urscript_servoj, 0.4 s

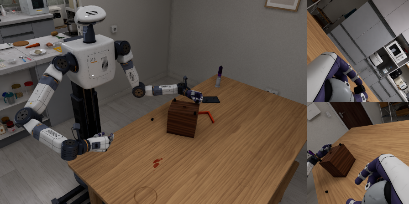R joints 36 54 -37 78 135 -77 -10, 502 -242 271, -54 77 -34, 82 57 0, 17, tips 15 24 124, 15 69 125, 6 44 74, -10 41 66, -21 39 60. L joints 12 11 45 79 89 -61 6, 579 445 213, 61 -79 4, -79 -61 -1, 4, tips 15 -33 124, 15 -61 125, 6 -44 69, -10 -41 62, -21 -40 56. Torso joints 759. Base. Camera 1317 -782 1065, -58 62 -53, 72 69 2
servoj([0.6318, 0.9403, -0.6413, 1.3529, 2.3597, -1.3388, -0.1709]) # right
rq_move(209) # right
set_thumb([0.015, 0.024, 0.124]) # right
set_index([0.015, 0.069, 0.125]) # right
set_middle([0.006, 0.044, 0.074]) # right
set_ring([-0.010, 0.041, 0.066]) # right
set_little([-0.021, 0.039, 0.060]) # right
servoj([0.2154, 0.1971, 0.7781, 1.3775, 1.5451, -1.0595, 0.1109]) # left
rq_move(244) # left
set_thumb([0.015, -0.033, 0.124]) # left
set_index([0.015, -0.061, 0.125]) # left
set_middle([0.006, -0.044, 0.069]) # left
set_ring([-0.010, -0.041, 0.062]) # left
set_little([-0.021, -0.040, 0.056]) # left
set_torso([0.759])
set_base([0.000, 0.000, 0.0000])

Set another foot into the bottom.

set_ring([-0.010, 0.041, 0.065]) # right
servoj([0.2166, 0.1980, 0.7781, 1.3705, 1.5458, -1.0602, 0.1055]) # left
rq_move(253) # left
set_thumb([0.015, -0.035, 0.123]) # left
set_index([0.015, -0.059, 0.124]) # left
set_middle([0.006, -0.044, 0.070]) # left
set_ring([-0.010, -0.041, 0.061]) # left
set_little([-0.021, -0.040, 0.057]) # left
set_base([0.000, 0.000, -0.0003])
